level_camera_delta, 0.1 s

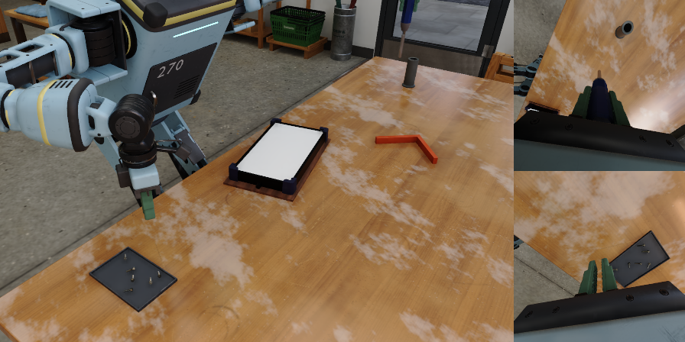R -222 559 709, 0 100 0, 38 0 -93, 10. L 475 329 1446, 0 100 -1, 97 0 -25, 30. Base. Camera 645, 0 55 84, 100 0 0

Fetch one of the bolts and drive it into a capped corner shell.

R482506458500499500500 L500499500500500500470 B500500500
